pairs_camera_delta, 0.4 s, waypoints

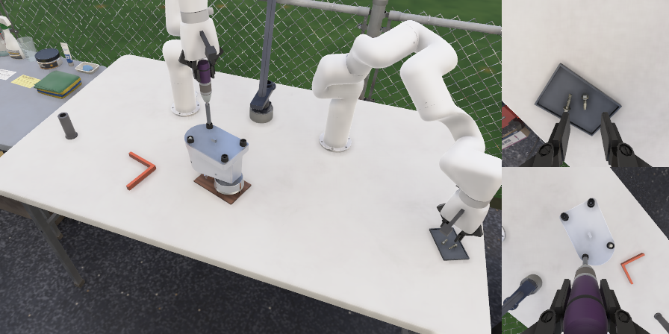R -140 -285 1143, 8 81 59, -90 32 -31, 37. L 609 190 1156, 0 70 71, -63 -55 54, 40. Camera 1010, 0 -71 -71

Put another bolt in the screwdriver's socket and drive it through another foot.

R: position x=+0 y=+5 z=+4 rotation rx=-0.5 ry=+0.0 rz=+0.0 grip=-37
